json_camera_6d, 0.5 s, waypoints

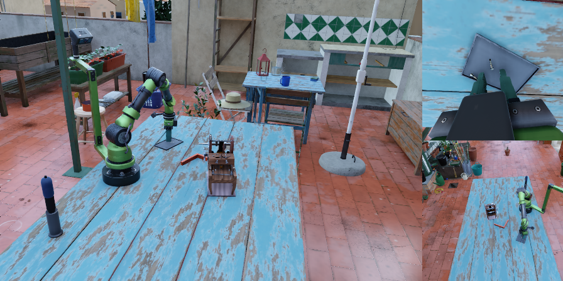R -242 -14 1951, -6 91 40, 6 41 -91, 30. Camera 811, 4 -92 -40
{"arm": {"position": [-0.242, -0.014, 1.951], "rotation": [0.997, 0.029, 0.076, 0.058, 0.405, -0.912], "gripper": 0.030}}

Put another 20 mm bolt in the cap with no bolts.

{"arm": {"position": [-0.241, 0.002, 1.958], "rotation": [0.996, 0.021, 0.083, 0.067, 0.404, -0.912], "gripper": 0.014}}
